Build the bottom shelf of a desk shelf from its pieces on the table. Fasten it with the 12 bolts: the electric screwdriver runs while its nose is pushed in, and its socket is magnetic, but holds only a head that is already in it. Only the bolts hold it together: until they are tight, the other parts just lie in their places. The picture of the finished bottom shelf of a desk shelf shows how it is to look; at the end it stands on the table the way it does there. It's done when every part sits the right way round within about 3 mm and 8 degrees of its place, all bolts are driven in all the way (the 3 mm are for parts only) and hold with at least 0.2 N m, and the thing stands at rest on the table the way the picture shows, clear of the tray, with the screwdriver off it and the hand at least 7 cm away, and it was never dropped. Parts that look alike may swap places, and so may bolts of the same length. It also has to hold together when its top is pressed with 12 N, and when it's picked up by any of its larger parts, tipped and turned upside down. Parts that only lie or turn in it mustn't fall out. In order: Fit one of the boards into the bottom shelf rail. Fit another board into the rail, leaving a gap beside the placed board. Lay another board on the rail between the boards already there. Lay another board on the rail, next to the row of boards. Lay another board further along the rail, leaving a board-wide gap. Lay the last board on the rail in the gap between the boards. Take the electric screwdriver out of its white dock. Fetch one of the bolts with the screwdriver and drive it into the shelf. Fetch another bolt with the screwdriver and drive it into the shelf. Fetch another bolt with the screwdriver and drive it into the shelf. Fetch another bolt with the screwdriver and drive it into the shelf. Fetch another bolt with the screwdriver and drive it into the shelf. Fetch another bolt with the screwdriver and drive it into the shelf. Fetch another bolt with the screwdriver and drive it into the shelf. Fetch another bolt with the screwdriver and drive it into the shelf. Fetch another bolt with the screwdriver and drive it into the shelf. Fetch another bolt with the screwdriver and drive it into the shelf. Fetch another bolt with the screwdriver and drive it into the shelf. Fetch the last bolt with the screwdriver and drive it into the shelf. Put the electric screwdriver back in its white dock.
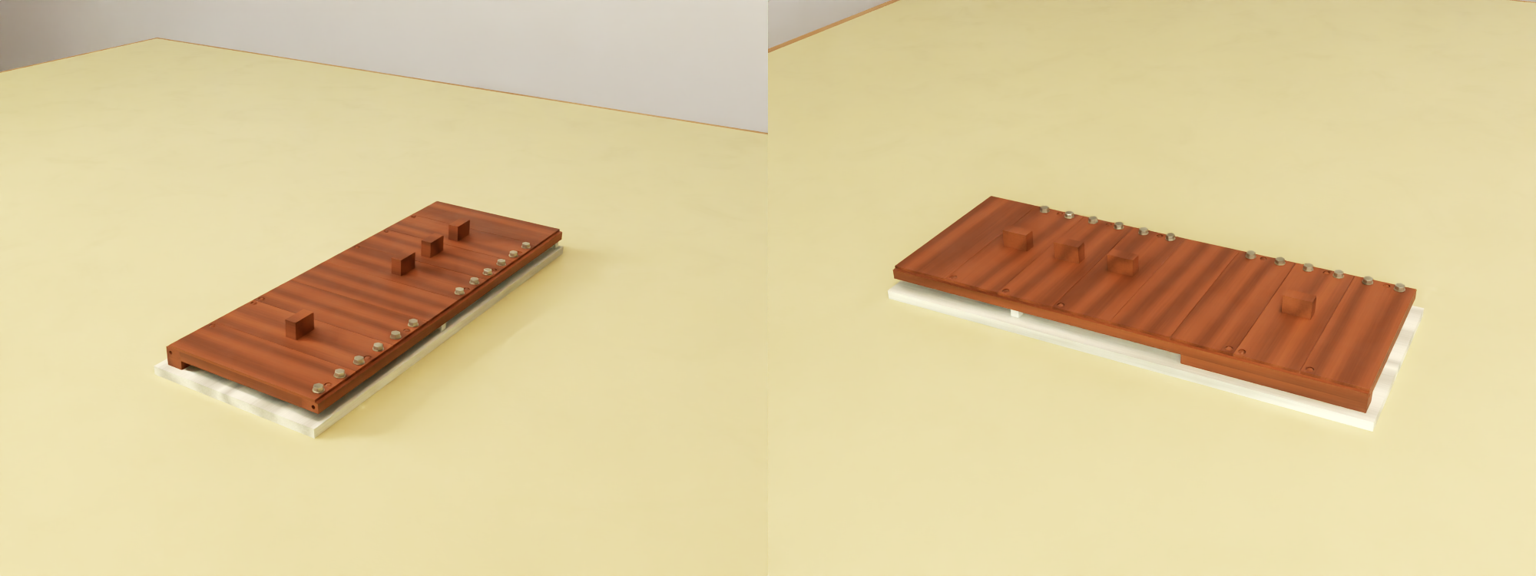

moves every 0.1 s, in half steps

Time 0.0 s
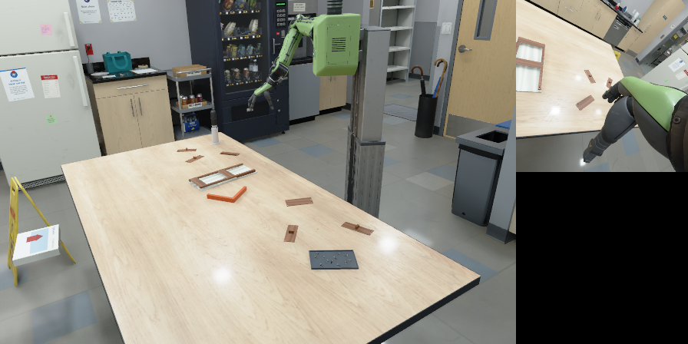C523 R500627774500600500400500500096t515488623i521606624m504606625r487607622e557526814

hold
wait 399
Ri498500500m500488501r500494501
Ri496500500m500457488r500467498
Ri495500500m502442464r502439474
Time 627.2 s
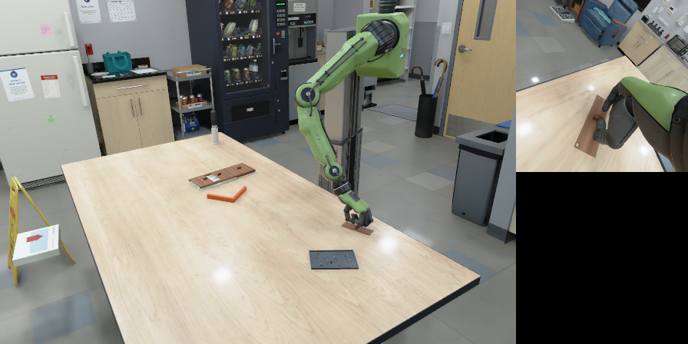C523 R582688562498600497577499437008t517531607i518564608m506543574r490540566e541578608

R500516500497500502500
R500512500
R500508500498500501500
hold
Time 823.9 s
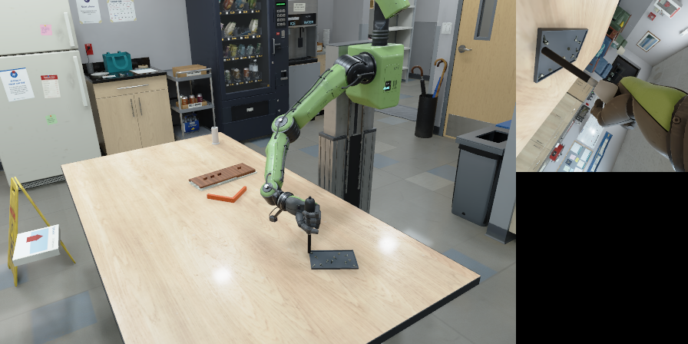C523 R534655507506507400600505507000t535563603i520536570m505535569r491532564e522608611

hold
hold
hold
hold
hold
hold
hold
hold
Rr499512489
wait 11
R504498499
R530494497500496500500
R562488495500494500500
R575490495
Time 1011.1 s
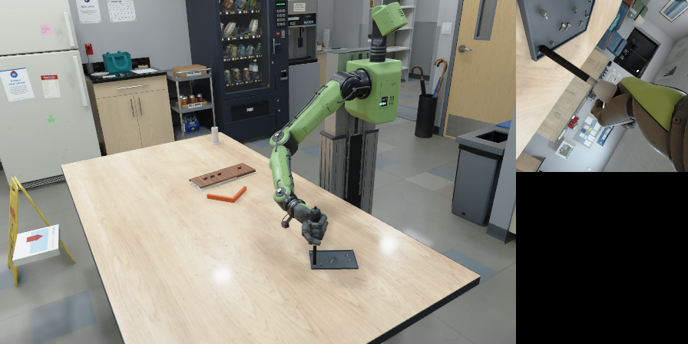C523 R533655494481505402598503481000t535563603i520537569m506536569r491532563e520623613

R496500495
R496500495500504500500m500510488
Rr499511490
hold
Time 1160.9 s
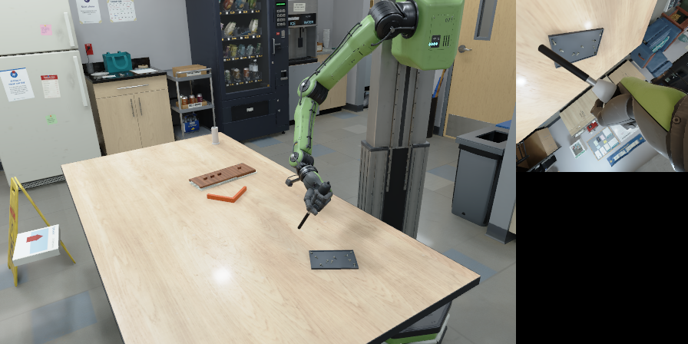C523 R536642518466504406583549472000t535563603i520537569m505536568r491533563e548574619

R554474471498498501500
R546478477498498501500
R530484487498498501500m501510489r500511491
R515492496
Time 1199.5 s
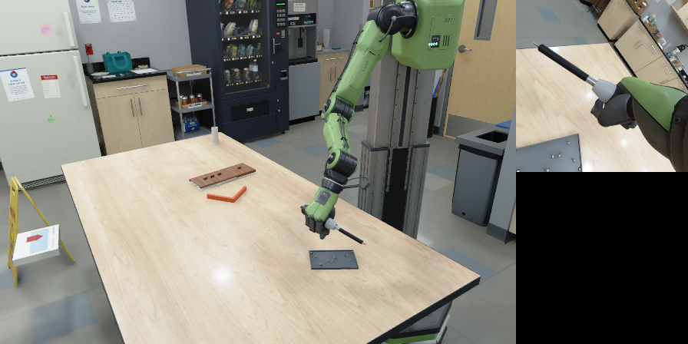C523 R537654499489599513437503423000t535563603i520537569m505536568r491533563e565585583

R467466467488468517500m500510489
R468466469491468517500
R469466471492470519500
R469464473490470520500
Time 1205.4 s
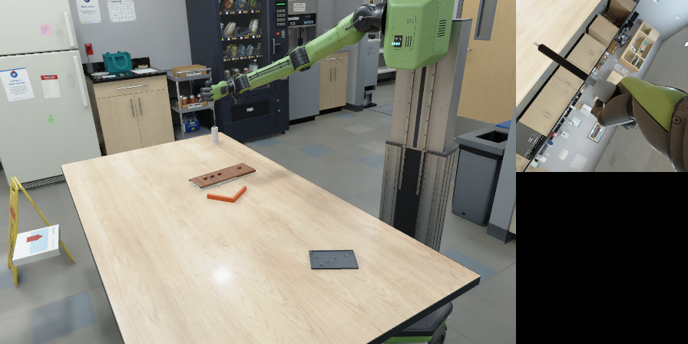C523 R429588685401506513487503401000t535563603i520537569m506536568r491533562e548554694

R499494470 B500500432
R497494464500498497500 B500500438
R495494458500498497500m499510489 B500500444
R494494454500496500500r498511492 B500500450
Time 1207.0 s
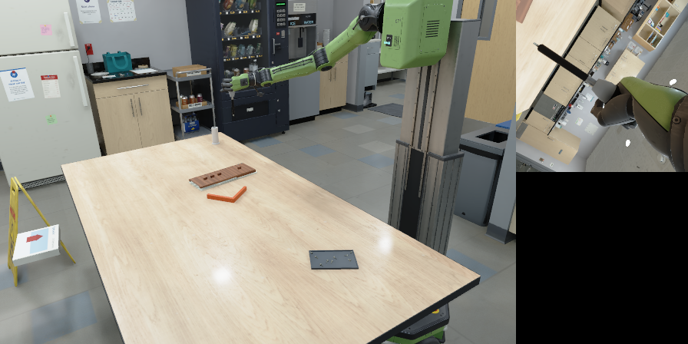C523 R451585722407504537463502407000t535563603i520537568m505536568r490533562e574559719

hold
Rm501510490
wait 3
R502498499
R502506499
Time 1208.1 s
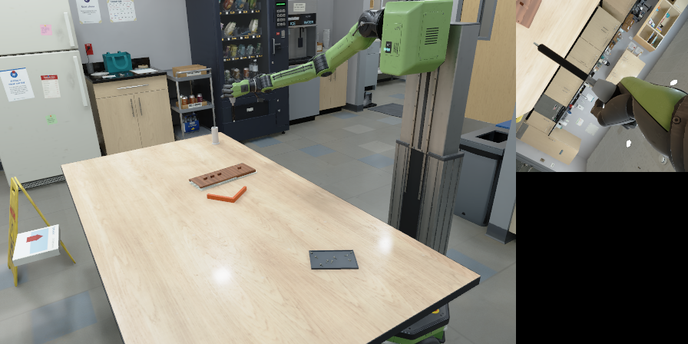C523 R452593722407504537463502407000t535563603i520537568m506536568r490533562e574565718

R500560500e499566506
R500566500r499511491e502572509
R499564498e501574512
R499558498e502572516
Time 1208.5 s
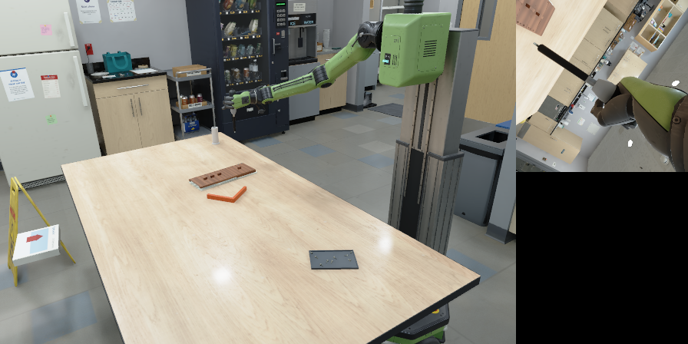C523 R452607722408504538462502408000t535563603i520537568m505536568r490533562e574578716

R497550500e504566522
R497540500e504558525
R497524500e504544525
R497508500m500509489e503526523
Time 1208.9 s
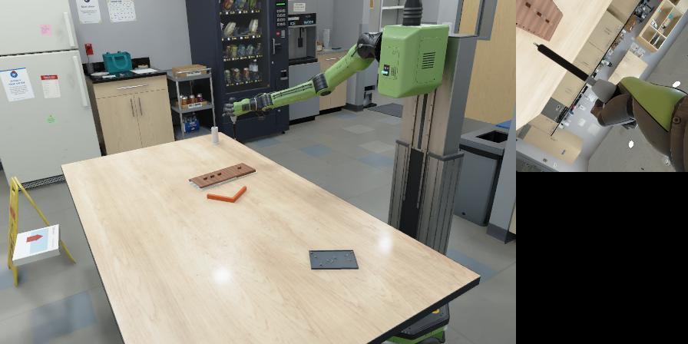C523 R451614722408504538462502407000t535563603i520537568m505536568r490533562e574587717

R500500500i502507490
hold
hold
Rr500511491
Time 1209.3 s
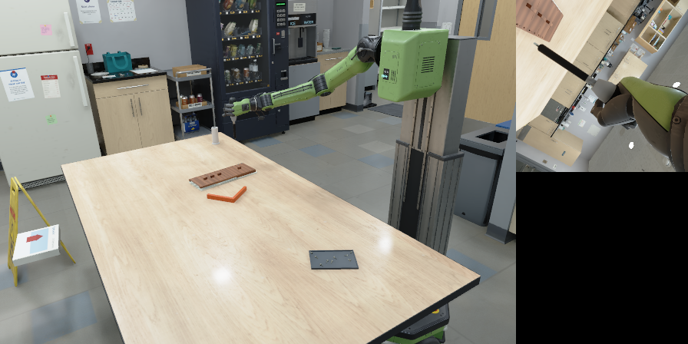C523 R451614722407504537463502407000t535563603i520537568m505536568r491533562e574588718

Rm501510490
Ri501507490
hold
R502504499
R502514499r499511492
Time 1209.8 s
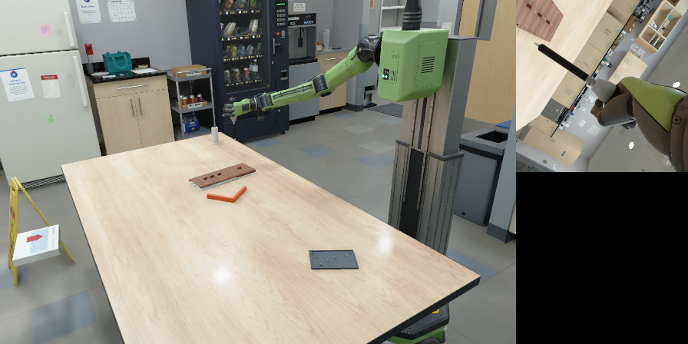C523 R451615722407504537463502407000t535563603i520537569m506536568r491533562e574589719

R502530499e500532500
R500542500m499510490e500544500
R502556499i500507489r498511491e500558503
R500558500e501564504
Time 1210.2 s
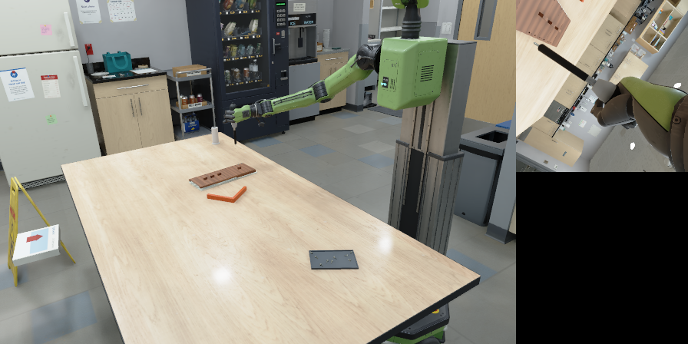C523 R452624722407504537463502407000t535563603i520537569m505536568r491533562e574598718

R500564500e501570504
R500566500e502574509
R499562498e503574513
R497556500e502570519
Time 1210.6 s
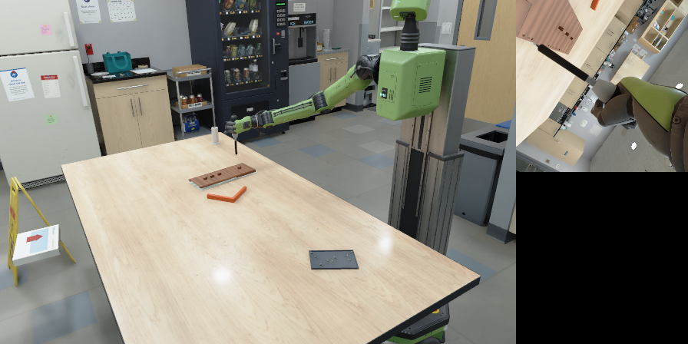C523 R452638722408504538462502408000t535564603i520537568m505536568r490533562e574610716

R497544500e503562523
R497532500e504550525
R497516500e504534525
Ri501507489e503518520
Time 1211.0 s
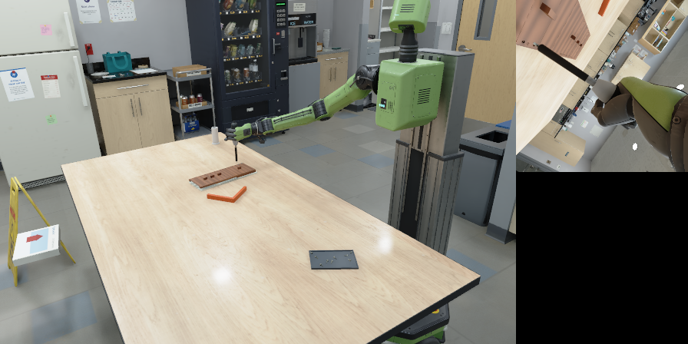C523 R451645722408504538462502407000t535564603i520537568m505536568r490533562e574618717

R500498500
hold
Rm501509489
Rr500511491
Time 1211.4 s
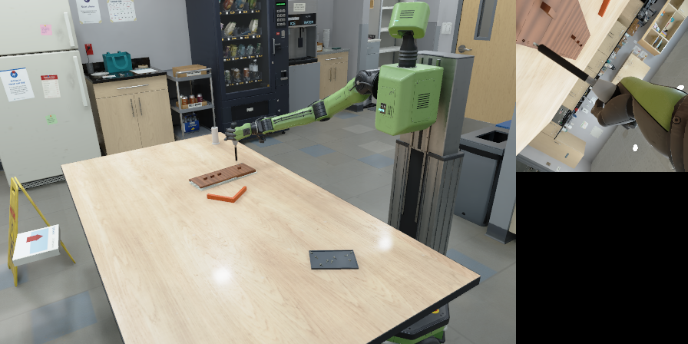C523 R451645722407504537463502407000t535564603i520537568m505536568r490533562e574619719

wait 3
Ri502507489
Rm500510490r499511492
hold
hold
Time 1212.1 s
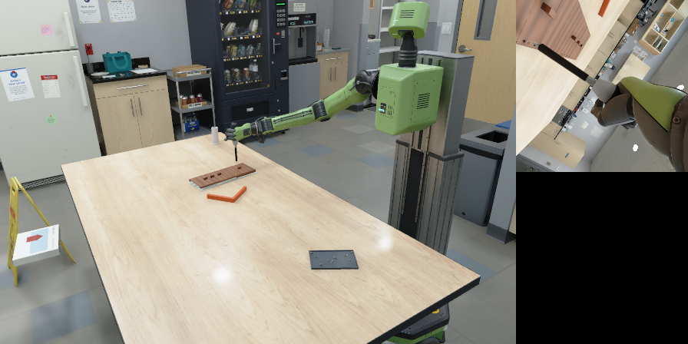C523 R451645722407504537463502407000t535563603i520537568m506536568r491533562e574620719

hold
Ri501507489m499510490
hold
Rr498511491
hold
Ri500507489
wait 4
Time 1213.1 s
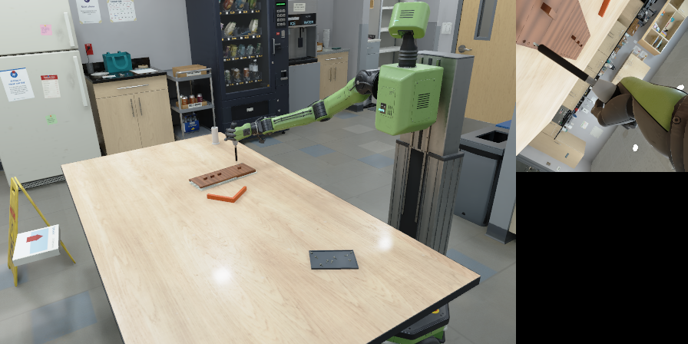C523 R451645722407504537463502407000t535564603i520537568m505536568r490533562e574620719

hold
Ri501507489
hold
Rm501509489
hold
Rr500511491
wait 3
Ri501507489r499511492
Rm500510490
hold
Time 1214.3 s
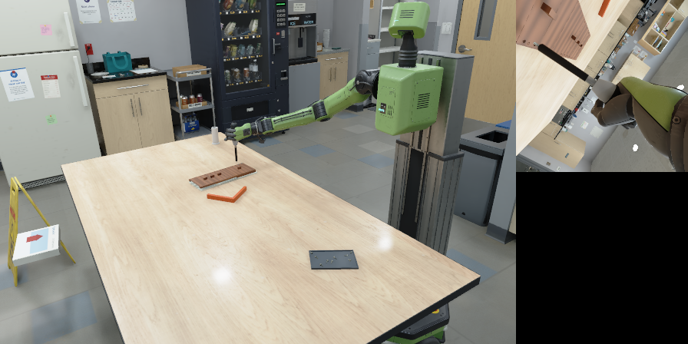C523 R451645722407504537463502407000t535564603i520537568m506536568r491533562e574620719

hold
hold
hold
Rm499510490
hold
Rr498511491
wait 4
Ri502507489
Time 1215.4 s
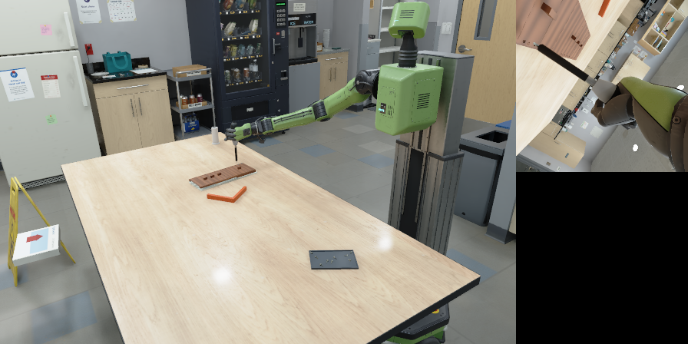C523 R451645722407504537463502407000t535564603i520537568m505536568r490533562e574620719

hold
Rm500509489r499511491
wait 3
Ri501507489m501510490
Rr500511492
hold
hold
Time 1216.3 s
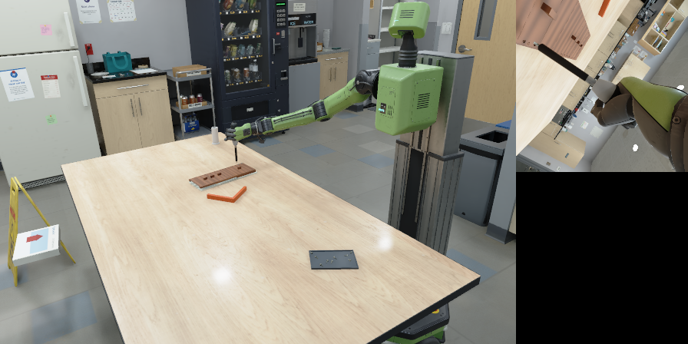C523 R451645722407504537463502407000t535563603i520537568m506536568r491533562e574620719

hold
hold
Rm499510490r499511491
Ri500507489
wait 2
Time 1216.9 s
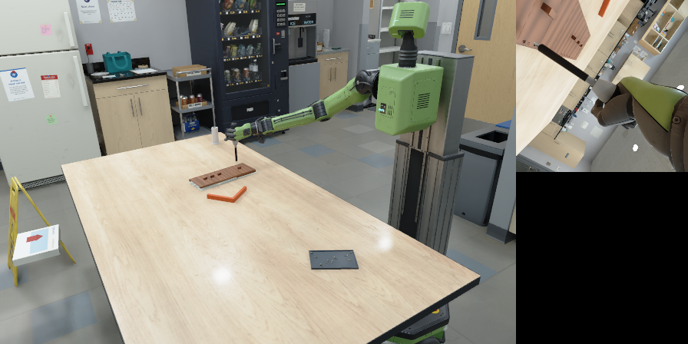C523 R451645722407504537463502407000t535564603i520537568m505536568r491533562e574620719

hold
Rr498511491
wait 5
Ri501507490
Rm501509490
Rr499511492
hold
hold
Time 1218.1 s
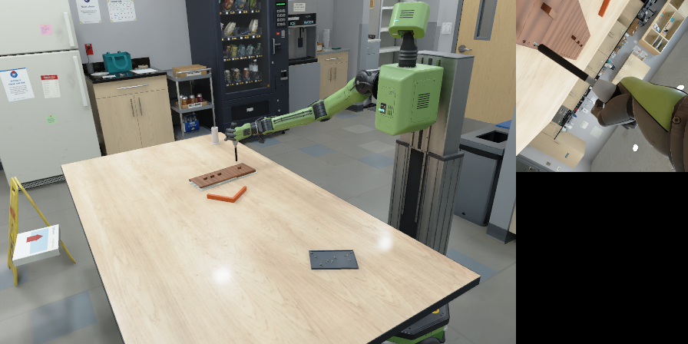C523 R451645722407504537463502407000t535564603i520537569m506536568r490533563e574620719

Rr500511491
hold
Ri502507489
hold
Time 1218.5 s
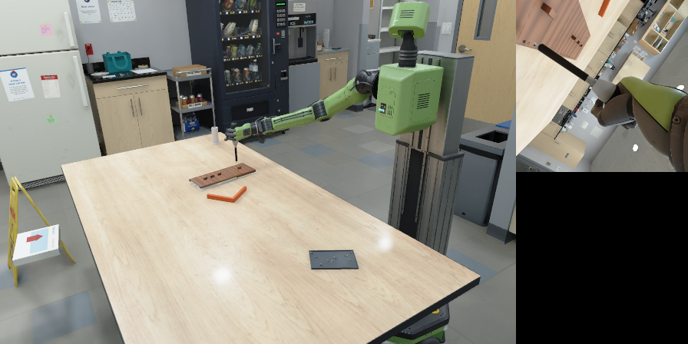C523 R451645722407504537463502407000t535563603i520537568m506536568r491533562e574620719

Rm500509489
Rr499511491
Ri501507489
Rm499510490
hold
Rr498511492
hold
R500502500i500507489
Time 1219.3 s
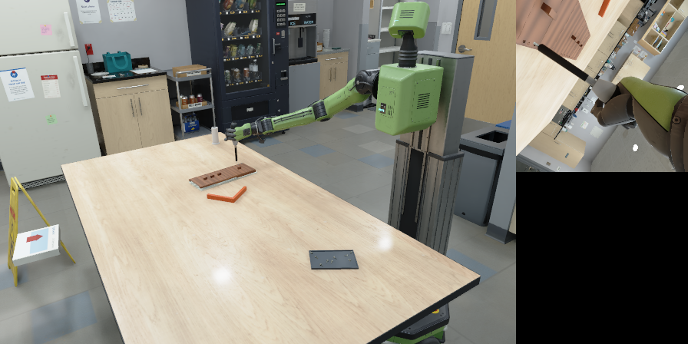C523 R451645722407504537463502407000t535563603i520537568m505536568r490533562e574620719

R498508501500504500500e497506490
R495512504500508500500
R494508502500508500500r499511491
R498514501500506497500
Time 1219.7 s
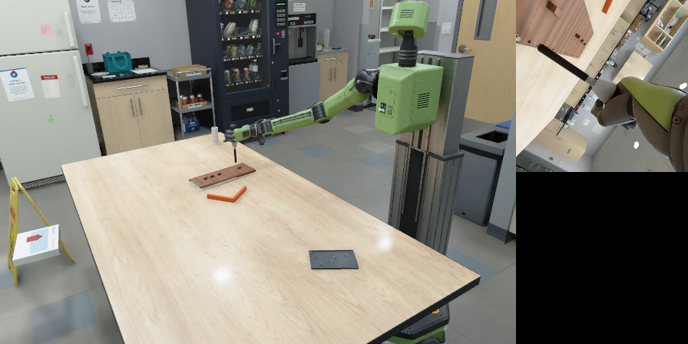C523 R450648722409504541459502409000t535564603i520537568m505536568r490533562e573622716

R498504501
R501500502499502498500i501507489
hold
hold
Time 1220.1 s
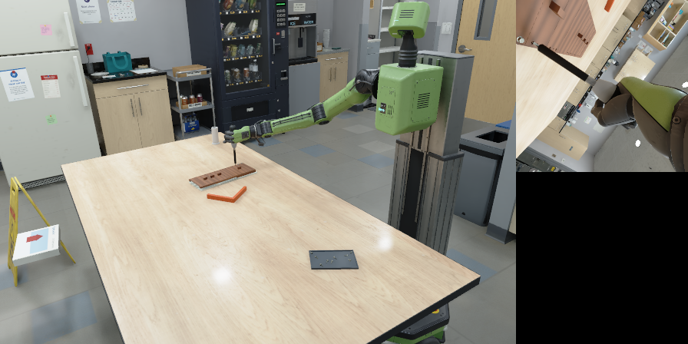C523 R450649723410504542458503409000t535564603i520537568m505536568r490533562e573622716

Rm501509490
hold
hold
Rr500511491
hold
R502498499
Ri501507489
Rr499511491
hold
Rm499509489
hold
hold
hold
Rm500510490
hold
hold
Rr498511492
hold
hold
hold
Rr499511491
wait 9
Rr500511491
hold
Ri502507489m501510490
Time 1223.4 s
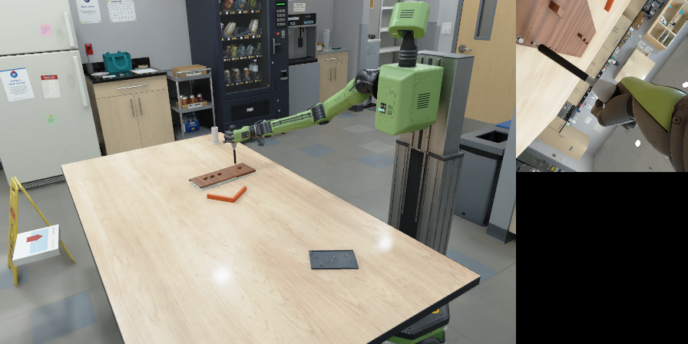C523 R450649723410504542458503409000t535563603i520537568m506536568r491533562e573622716

hold
hold
hold
hold
hold
Ri501507490m499510490r498511491
hold
hold
Ri500507489
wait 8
Rr500511492
hold
Ri501507489
hold
hold
Rm501509489r499511491
hold
hold
hold
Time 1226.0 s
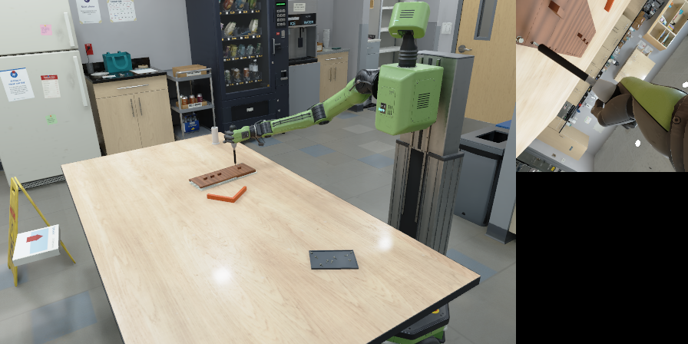C523 R450649723410504542458503409000t535564603i520537568m506536568r491533562e573622716

hold
Rm500510490
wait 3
Rr498511491
R503500500i502507490m499509490
R503502500
R502502499
hold
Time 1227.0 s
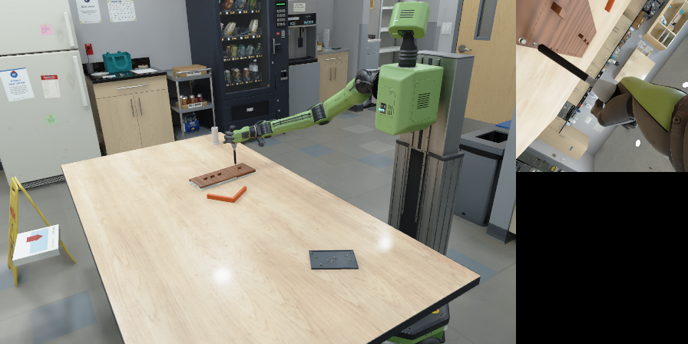C523 R450649723410504543457502410000t535563603i520537568m505536568r490533562e573623715

hold
R503498498i501507489
R504500499
R504500502
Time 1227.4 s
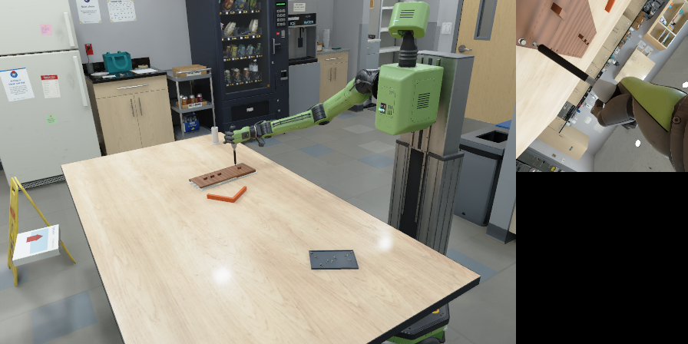C523 R450649723410504542458502409000t535563603i520537568m505536568r490533562e573623715

R501498504
R500498500r499511492
R500498497m500510490
hold
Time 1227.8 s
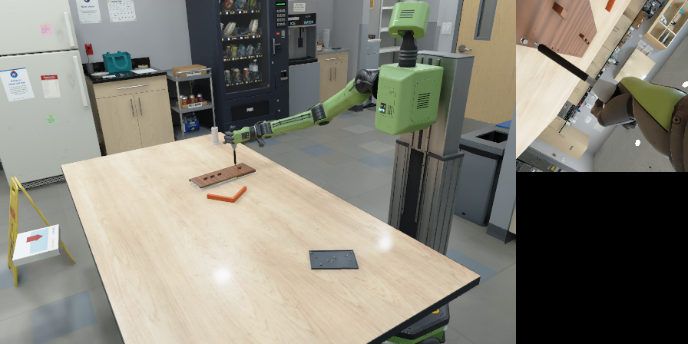C523 R450650723410504543457502410000t535563603i520537568m505536568r490533562e573623715

Ri500507489
R503500498
hold
Rr500511491
R502498499m501509489
hold
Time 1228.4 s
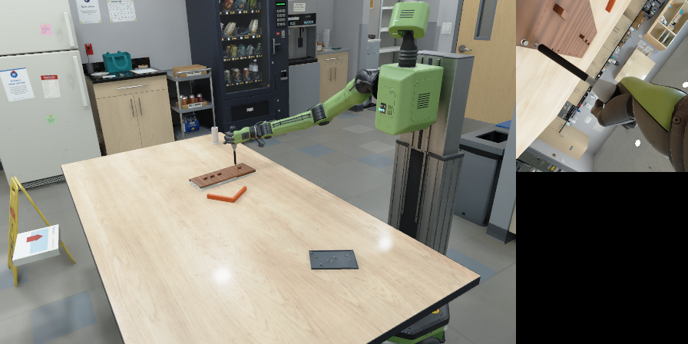C523 R450650723410504543457502410000t535564603i520537568m506536568r491533562e573623715

hold
hold
Ri501507489
hold
Rm500510490r499511491
hold
hold
hold
hold
Rm499510490r498511491
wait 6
Ri502507489
Rr499511492
hold
Rm501509490
hold
hold
Ri501507489
hold
Rr500511491
hold
Rm500509489
Ri500507489r499511491
hold
Rm499510490
hold
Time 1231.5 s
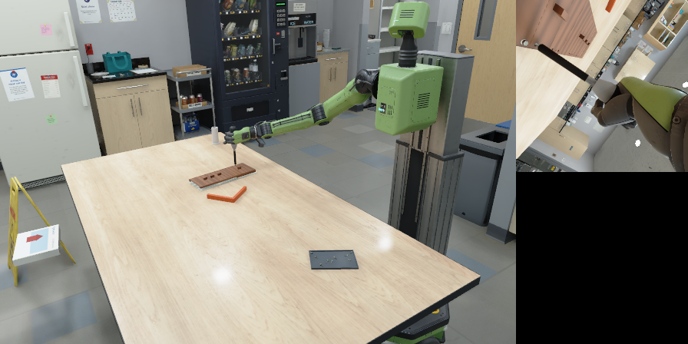C523 R450650723410504543457502410000t535564603i520537568m505536568r491533562e573623715

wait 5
Rr498511491
hold
hold
Ri501507490
Rm501509490
hold
hold
Rr499511492
hold
hold
Ri502507489
hold
Rr500511491
hold
Rm499509489
Ri501507489
hold
Rr499511491
hold
Ri500507489m500510490
hold
hold
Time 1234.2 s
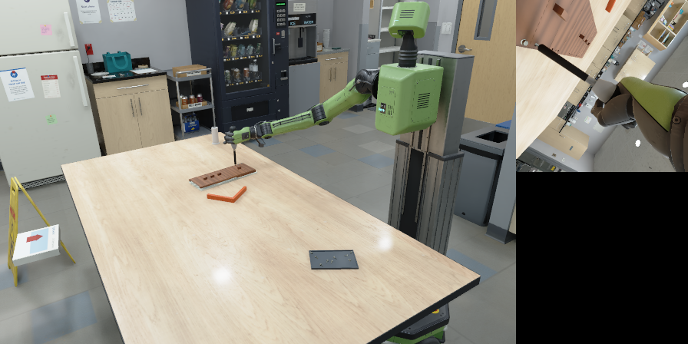C523 R450650723410504543457502410000t535564603i520537568m505536568r490533562e573623715

Rr498511491
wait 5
Rr499511492
R500500500i501507489
R500502500499502498500e499502496
R500502500
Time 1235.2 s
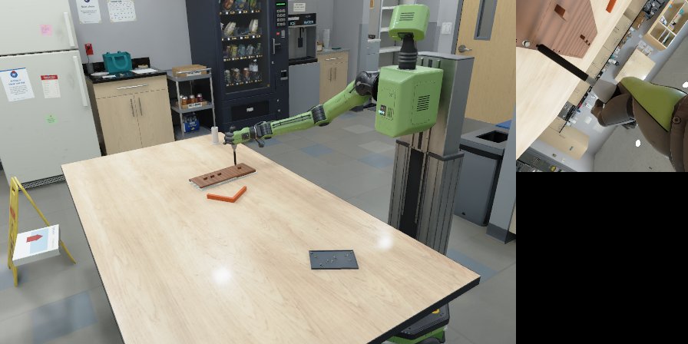C523 R450650723410505543457502410000t535564603i520537568m505536568r490533563e573624715

R502500499
R502504493
Rr500511491
R500500497
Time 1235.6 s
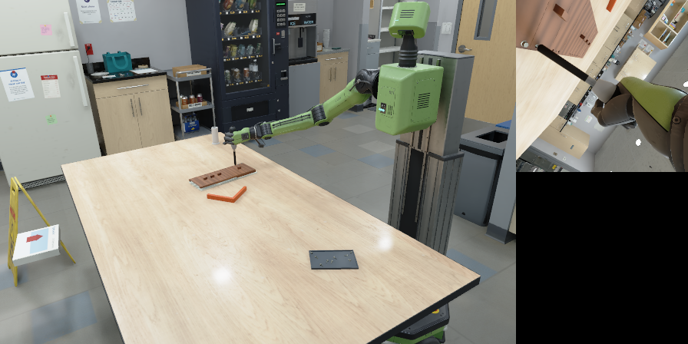C523 R450650723410504544457502410000t535564603i520537568m505536568r491533562e572624714

R500500500500502500500
R496502505
R496502508500504500500i502507490
hold
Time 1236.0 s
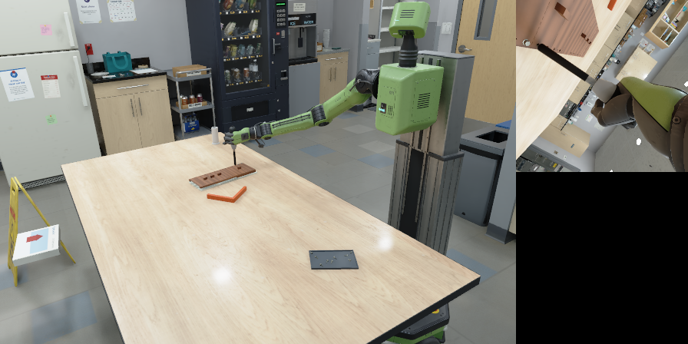C523 R449651723411504545455503411000t535564603i520537568m505536568r491533562e572624714

R503500500500498500500m501510490
R509500495500494500500r499511491
R508500494500494500500
R505500494i501507489
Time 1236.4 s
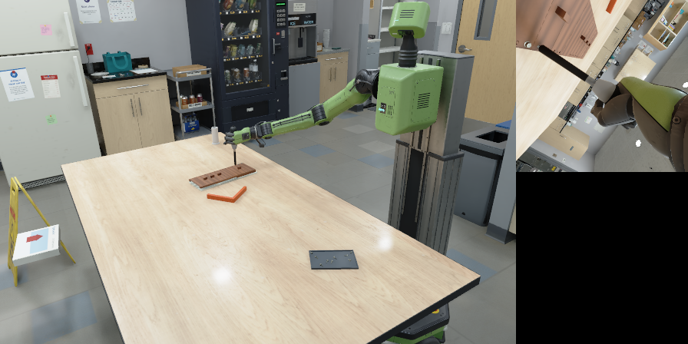C523 R450650723410504542458503409000t535564603i520537569m506536568r491533562e573623715

R498500497500502500500
R490502500499508498500m500509490
R488504501499508498500
hold
